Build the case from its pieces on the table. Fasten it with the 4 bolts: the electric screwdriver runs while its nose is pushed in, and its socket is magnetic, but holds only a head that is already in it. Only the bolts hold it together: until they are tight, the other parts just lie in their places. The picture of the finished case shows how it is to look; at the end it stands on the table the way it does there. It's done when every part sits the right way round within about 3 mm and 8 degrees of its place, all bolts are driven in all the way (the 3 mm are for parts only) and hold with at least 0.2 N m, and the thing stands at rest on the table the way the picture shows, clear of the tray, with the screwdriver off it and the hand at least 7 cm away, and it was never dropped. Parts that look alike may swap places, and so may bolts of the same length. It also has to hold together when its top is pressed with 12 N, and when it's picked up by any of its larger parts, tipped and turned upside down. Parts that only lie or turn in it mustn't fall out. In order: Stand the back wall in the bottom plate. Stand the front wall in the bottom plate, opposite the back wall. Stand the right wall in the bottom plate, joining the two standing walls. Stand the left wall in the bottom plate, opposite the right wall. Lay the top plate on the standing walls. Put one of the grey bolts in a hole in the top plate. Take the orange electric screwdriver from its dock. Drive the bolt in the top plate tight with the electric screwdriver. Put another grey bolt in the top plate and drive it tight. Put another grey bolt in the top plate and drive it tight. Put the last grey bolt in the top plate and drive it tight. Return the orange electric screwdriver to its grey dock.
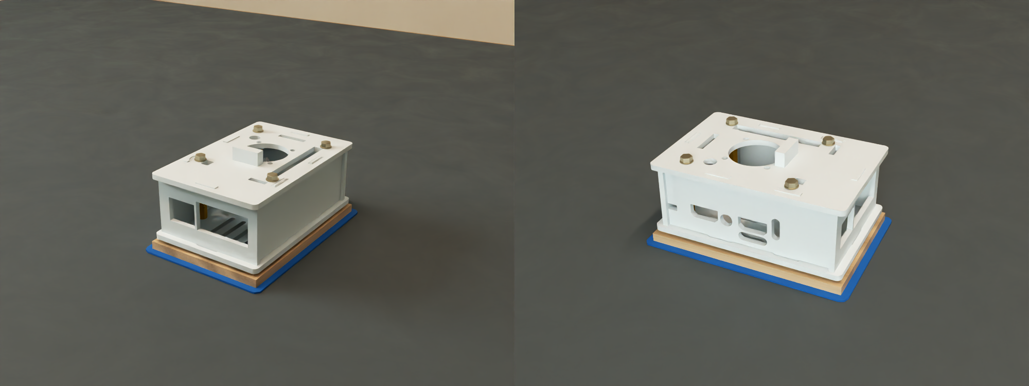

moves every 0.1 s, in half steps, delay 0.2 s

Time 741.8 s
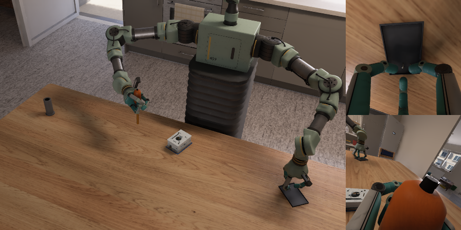C538 R477734563551497414415513449000t500500636i485484580m501499586e434698672 L640784501500600500428501430025t500521632i518490632m482490632e673690554

Rm486515434
Rm485515435
Ri536519442m486515434
Ri534519441m484515435
Rm486515434
Rm484515435
Ri534519442m485515434
Ri534518442m484515435
Rm485515434
Rm484515435
Ri536518441m485515434
Ri533518439m484515435
Rm485515434
Ri534519442m484515435
Ri534518442m485515434
Rm484515435
Ri534518441m485515434
Ri536518441m484515435 Lt500498500i499500500m501501500
Rm485515434 Lm501501499
Ri536519442m484515435 Lt500495497i493504496m507504496
Ri534519441m485515434 Lt500490494i487508491m513507491
Rm484515435 Lt500487492i482510487m517510487
Rm485515434 Lt500490495i487507491m513507491
Ri534519442m484515435 Lt500505506i507496508m493496508
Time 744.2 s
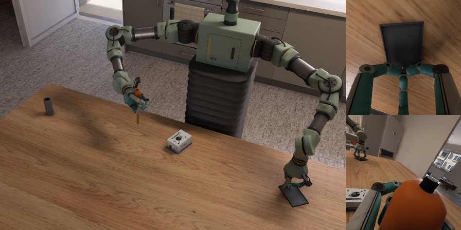C538 R477734563551497414415513449000t500500636i485484580m501499586e434698672 L640784501500600500428501430007t500513628i509495627m491495627e673690554

Ri534518442m486515434 L501502502498506501500
Rm485515435 L501508502498514501500i507495506
Ri536518441m486515434 L501514502498516501500
Ri533518439m485515435 L501518504t500501500
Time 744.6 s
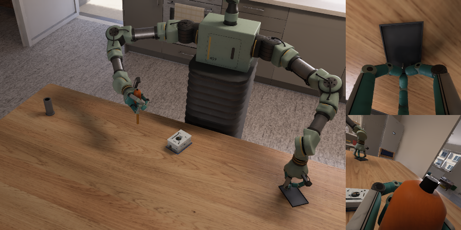C538 R477734563551497414415513449000t500500636i485484580m501499586e434698672 L640784501500600500427500432013t500515632i512493632m488493632e673690554

Rm486515434 L499518503500506500500
Rm485515435 L499516503
Ri534519442m486515434
Ri534518442m485515435 L502506503
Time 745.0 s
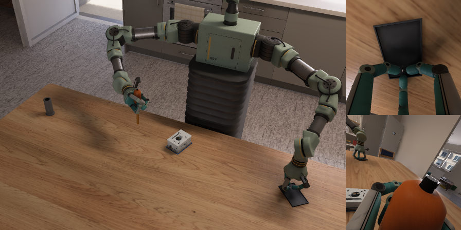C538 R477734562551497414415513449000t500500636i485484580m501499586e434698672 L640787501500600500423500436015t500516632i514492632m487492633e672692553

Rm486515434
Ri534518441m485515435
Ri536518441m486515434 Lt500501501
Rm484515435 Lm498499501
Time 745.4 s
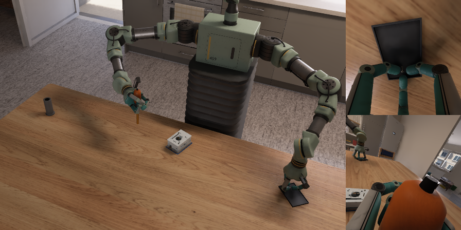C538 R477734563551497414415513449000t500500636i485484580m501499586e434698672 L640787501500600500423500436015t500515632i514492632m487492632e672692553

Rm485515434
Ri536519442m484515435 L502504503t500496501i496503500m503502501
Ri534519441m485515434
Rm484515435 Lt500495500i496503500
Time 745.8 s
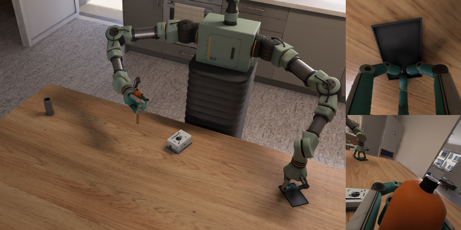C538 R477734563551497414415513449000t500500636i485484580m501499586e434698672 L640787501500600500423500436014t500515633i513492633m487493631e672692553

Rm485515434 Lt500499500i499500500m499500501
Ri534519442m484515435 Lt500497498i496502497m502501499
Ri534518442m485515434 Lt500496497i494503496m505503497
Rm484515435 Lt500495497i493504495m506503497
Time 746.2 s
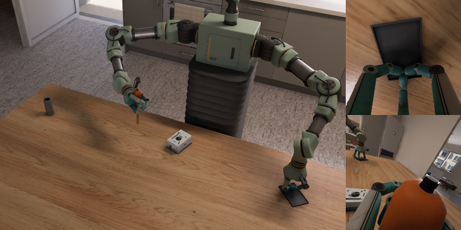C538 R477734563551497414415513449000t500500636i485484580m501499586e434698672 L640788501500600500423500436005t500511632i509495632m491495631e672692553

Rm485515434 Li496502498m503502499
Ri536518441m484515435 Li495503497
Ri533518440m485515434 Lm504502498
Rm484515435
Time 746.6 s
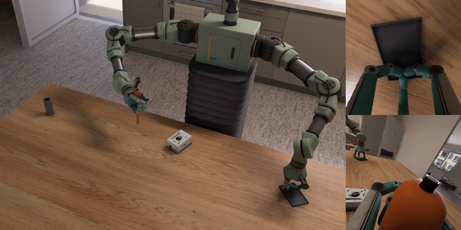C538 R477734563551497414415513449000t500500636i485484580m501499586e434698672 L640788502500600500423500436001t500509631i507496631m493496630e672693553

Rm485515434 Li495503496
Ri534519442m484515435 L501498502
Ri534518442m485515434 L503492501
Rm484515435 L503484501
Ri534518441m485515434 L502476503
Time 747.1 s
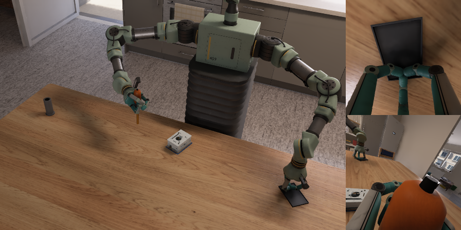C538 R477734563551497414415513449000t500500636i485484580m501499585e434698672 L640788502500600500423500436001t500509631i507496631m493496630e672692553

Ri536518441m484515435 L501472504
Rm485515434 L499474503
Rm484515435 L500478500
Ri536519442m485515434
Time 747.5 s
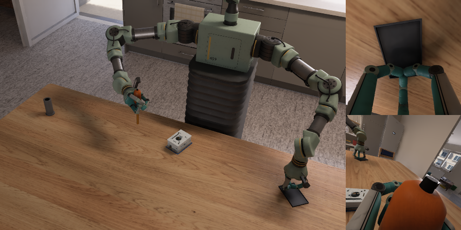C538 R477734562551497414415513449000t500500636i485484580m501499585e434698672 L640785502500600500423500436001t500509631i507496631m493496630e673691554

Ri534519441m484515435
Rm486515434
Rm484515435
Ri534519442m486515434
